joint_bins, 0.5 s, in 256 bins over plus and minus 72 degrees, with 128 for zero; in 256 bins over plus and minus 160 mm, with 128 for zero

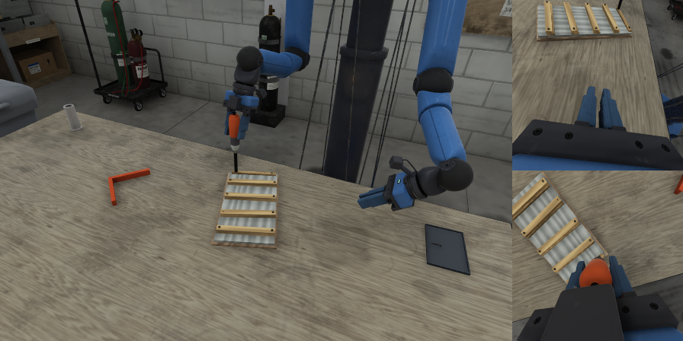R joints 7 -9 119 -1 -88 0, 450 -263 167, 36 -7 -93, -13 -99 2, 39. L joints 16 15 64 49 -95 72, 498 159 85, 0 -77 -63, -100 0 0, 12. Torso joints 762. Base. Camera 1239 183 665, -74 -35 -58, -43 90 1

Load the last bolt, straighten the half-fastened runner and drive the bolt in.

148 131 124 152 124 115 3 128 128 128 128 128 128 31 128 128 128 128
